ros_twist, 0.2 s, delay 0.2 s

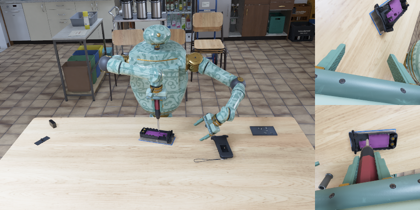R 456 13 232, -3 1 -100, -8 -100 0, 29. L 471 251 85, -18 -71 -68, -79 -30 53, 90. Base. Camera 1936 128 1078, -87 -7 -48, -6 100 -4

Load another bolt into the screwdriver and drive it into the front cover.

right_twist: {linear: {x: -0.002, y: -0.007, z: -0.045}, angular: {x: 0.00, y: 0.00, z: 0.00}}
right_gripper: {position: 0.000}
left_twist: {linear: {x: 0.046, y: 0.129, z: -0.005}, angular: {x: 0.93, y: 0.37, z: 0.95}}
left_gripper: {position: 0.090}
cmd_vel: {linear: {x: 0.000, y: 0.000}, angular: {z: 0.00}}
